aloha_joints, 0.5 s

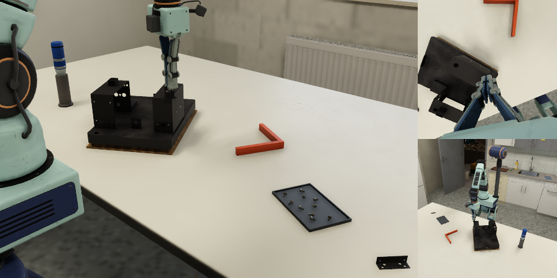R joints -14 26 2 99 -1 55 28, 507 132 179, 1 0 -100, -20 -98 0, 0. Torso joints 307. Base. Camera -203 -670 514, 66 62 -42, 69 -73 0
[-0.240, 0.451, 0.038, 1.731, -0.023, 0.958, 0.494, 0.00, 0.307, 0.000, 0.000, 0.000]

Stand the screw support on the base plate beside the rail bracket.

[-0.223, 0.465, 0.035, 1.676, -0.021, 0.999, 0.472, 0.00, 0.307, 0.000, 0.000, 0.000]
